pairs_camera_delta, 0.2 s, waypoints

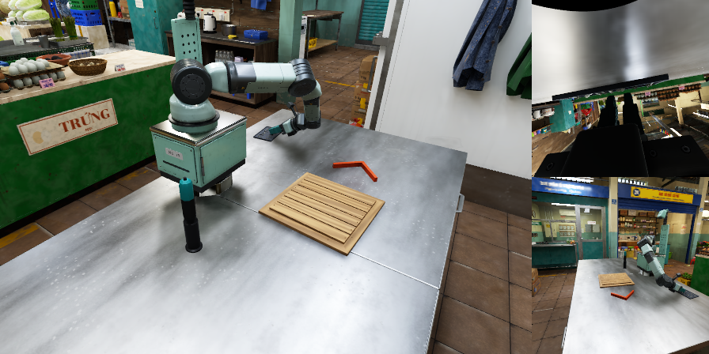R 36 -225 1525, -76 14 63, -52 44 -73, 12. Camera 649, 2 -85 -53

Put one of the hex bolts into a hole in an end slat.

position x=+0 y=+7 z=+4
